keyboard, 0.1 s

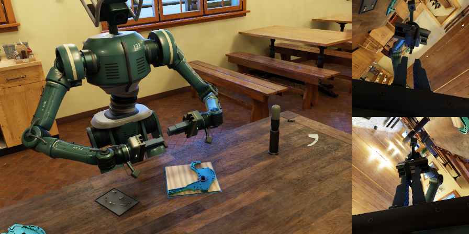R -99 543 1040, 88 -2 47, -22 87 44, 8. L -58 527 1093, -87 0 -49, 24 -86 -44, 13. Base. Camera 740, -3 39 92, 100 7 0

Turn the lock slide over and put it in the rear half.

R> x8 B 0 15 0.0
